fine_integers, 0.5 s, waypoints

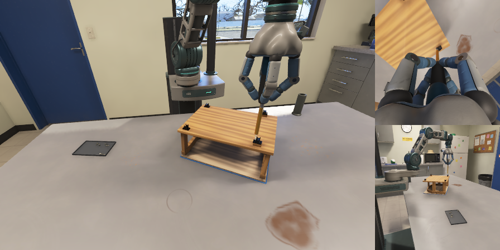R 643 118 290, 0 0 -100, 92 -38 0, 18, tips 0 -18 155, 19 0 155, 0 18 155, -19 0 155. Base. Camera 1024 -125 448, -86 10 -51, 14 99 -4
64267,11820,28964,26126,17419,17,1763,0,-1819,15474,1878,0,15514,0,1845,15519,-1866,0,15525,0,0,0

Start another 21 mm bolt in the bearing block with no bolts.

64449,11642,28938,26235,17484,-9,301,0,188,14271,-1358,0,13289,0,-1362,13313,1466,0,13103,39,-5,1
